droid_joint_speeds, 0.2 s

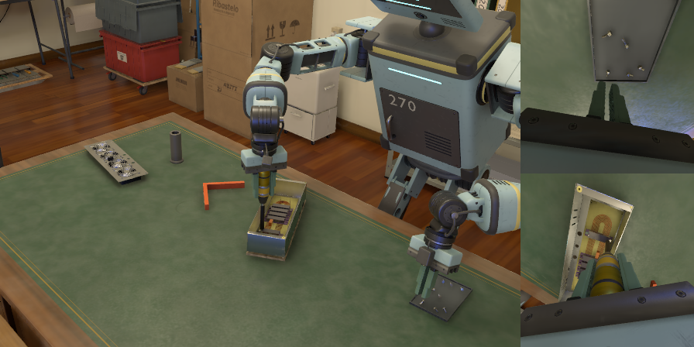R joints 117 18 -103 64 -82 80 -18, 618 -132 149, 0 0 -100, 89 -46 0, 32. L joints 77 53 -67 100 55 -76 38, 538 322 43, 27 3 -96, 12 99 7, 8. Torso joints 427. Base. Camera 1550 775 918, -62 -62 -48, -71 70 2

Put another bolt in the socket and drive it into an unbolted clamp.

[-0.05, -0.04, -0.01, -0.08, -0.01, -0.03, -0.04, 1.00, 0.00, -0.01, 0.00, -0.02, 0.00, 0.00, -0.01, 0.84, 0.000, 0.000, 0.000, 0.00]
